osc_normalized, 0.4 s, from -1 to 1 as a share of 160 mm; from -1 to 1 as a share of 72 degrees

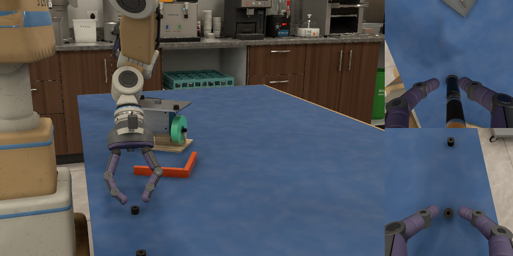R 259 -439 796, -6 -60 -80, -100 8 1, 25, tips 0 -22 146, 0 21 146. L 360 349 956, 1 0 -100, 98 -17 1, 26, tips 0 22 146, 0 -21 147. Base. Camera 167 -1175 1139, 26 93 -27, 96 -27 0

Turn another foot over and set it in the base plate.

[0.003, 0.014, -0.100, -0.091, 0.003, 0.003, 0.59, 0.000, 0.000, 0.000, 0.000, 0.000, 0.000, -0.004, 0.004, 0.000, 0.000, 0.000, 0.000, 0.58, 0.000, 0.000, 0.000, 0.000, 0.000, 0.000, 0.000, 0.000, 0.000]
